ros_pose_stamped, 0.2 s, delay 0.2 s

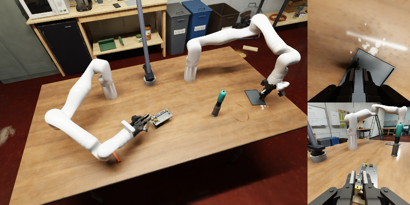R 439 -121 126, -55 82 -13, 83 55 -3, 13. L 446 713 46, 0 0 -100, 24 -97 0, 15. Camera 1001 -186 923, -64 13 -76, 26 96 -5
right_pose: {position: {x: 0.4388, y: -0.1207, z: 0.1260}, orientation: {x: -0.365, y: -0.656, z: -0.300, w: 0.588}}
right_gripper: {position: 0.0132}
left_pose: {position: {x: 0.4464, y: 0.7134, z: 0.0459}, orientation: {x: 0.992, y: 0.123, z: 0.000, w: 0.002}}
left_gripper: {position: 0.0152}

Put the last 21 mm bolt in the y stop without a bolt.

right_pose: {position: {x: 0.4388, y: -0.1208, z: 0.1257}, orientation: {x: -0.365, y: -0.656, z: -0.301, w: 0.588}}
left_pose: {position: {x: 0.4464, y: 0.7142, z: 0.0312}, orientation: {x: 0.994, y: 0.106, z: 0.000, w: 0.002}}
